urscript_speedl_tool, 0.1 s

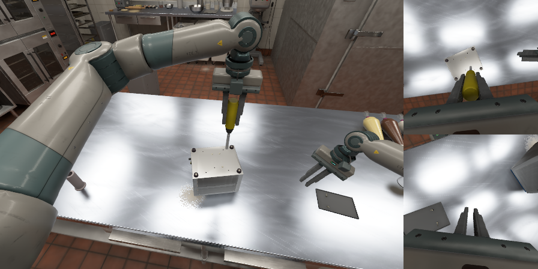R 440 654 396, -31 95 1, -67 -23 71, 15. L 95 365 449, 0 100 0, 99 0 -15, 32. Camera 741, 0 69 72, 100 0 0

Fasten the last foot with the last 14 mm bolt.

speedl(in_tool([-0.119, -0.212, 0.038, 0.40, -0.67, -0.58]), a=5) # right
rq_move(225) # right
speedl(in_tool([0.000, 0.000, 0.000, 0.00, 0.00, 0.00]), a=5) # left
rq_move(210) # left
